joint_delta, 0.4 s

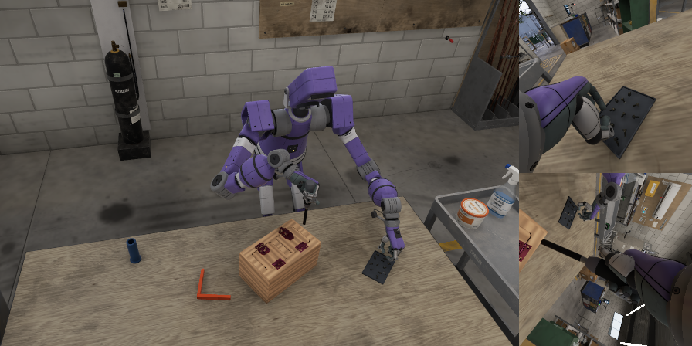R joints 78 40 -29 127 45 -74 -52, 568 -123 374, 91 -17 -38, 14 98 -12, 0, tips 64 96 79, 21 32 77, 6 27 61, -11 25 62. L joints 54 29 -18 85 30 -63 29, 618 241 43, 6 -24 -97, -98 -18 -1, 6, tips 17 -32 106, 18 -62 108, 6 -43 74, -10 -40 66. Torso joints 417. Base. Camera 1487 -604 1386, -73 22 -64, 27 96 3

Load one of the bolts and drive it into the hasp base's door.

R502500500499503497501500t501499501i500499496m499502499r499503494 L478480509522442491574499t500500501i500500500m500500500r500500500 B500500500
